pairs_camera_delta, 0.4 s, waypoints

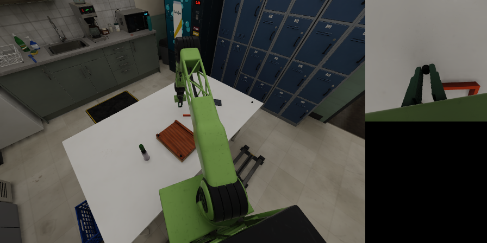R -24 -148 1329, 0 65 76, 98 -16 14, 17. Base. Head -19 50. Camera 964, 0 -64 -77

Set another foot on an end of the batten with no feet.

position x=-17 y=+77 z=-123 rotation rx=+0.6 ry=-0.6 rz=-0.6 grip=-3 | base forward=+0 left=+0 turn_left=+0.0 | head pan=+0.1 tilt=+0.0
